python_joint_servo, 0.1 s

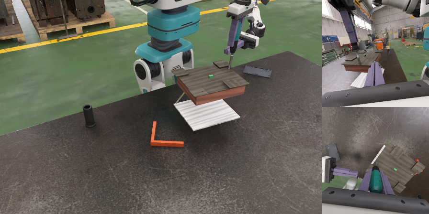R joints 117 18 -109 80 -60 88 50, 483 -84 315, -8 -1 -100, 11 -99 0, 27. L joints 40 52 -65 104 -34 42 -94, 399 11 214, 0 -99 -14, -100 0 0, 2. Torso joints 393. Base. Camera 1111 -1067 802, -60 54 -59, 67 74 0
right.servo_j([2.041, 0.320, -1.905, 1.394, -1.043, 1.541, 0.868])
right.gripper.move(0.027)
left.servo_j([0.703, 0.904, -1.138, 1.812, -0.594, 0.725, -1.645])
left.gripper.move(0.002)
torso.move(0.393)
base.move(0.000, 0.000, 0.000)

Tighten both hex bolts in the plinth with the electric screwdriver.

right.servo_j([2.048, 0.327, -1.917, 1.402, -1.032, 1.526, 0.976])
right.gripper.move(0.000)
left.servo_j([0.703, 0.904, -1.138, 1.812, -0.595, 0.725, -1.644])
left.gripper.move(0.000)
